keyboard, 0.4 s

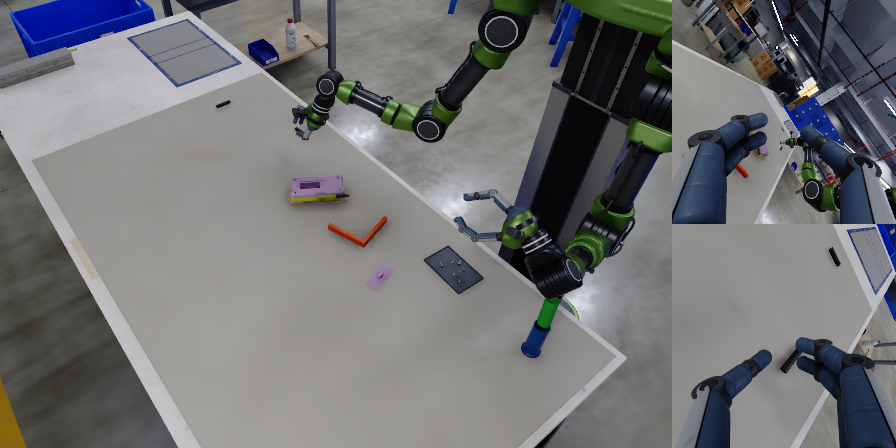R -131 1160 1564, -51 72 46, -6 -57 82, 26, tips 0 -22 145, 12 21 146, -12 21 146. L 284 856 853, -88 1 48, 30 -76 57, 36, tips 0 27 146, 12 -26 147, -12 -26 146. Base. Camera 1995, 0 73 69, 100 0 0

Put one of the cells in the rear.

R> d10 f2 w12 k16 e21 l3 L> x1
